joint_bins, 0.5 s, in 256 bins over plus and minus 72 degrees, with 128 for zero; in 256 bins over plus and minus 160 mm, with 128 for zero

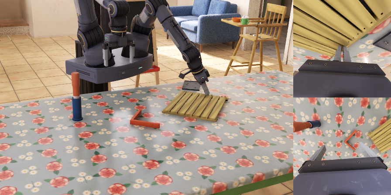R joints 16 14 2 93 -21 69 13, 433 -372 1022, 0 0 -100, 34 94 0, 110. L joints -42 74 -43 82 -3 31 75, 587 117 795, 28 34 -90, -76 65 1, 6. Torso joints 508. Base. Camera 1514 -1470 1446, -60 72 -36, 76 65 2

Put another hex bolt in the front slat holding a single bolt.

128 128 128 128 128 128 128 255 128 128 128 128 128 127 128 0 128 128 128 128
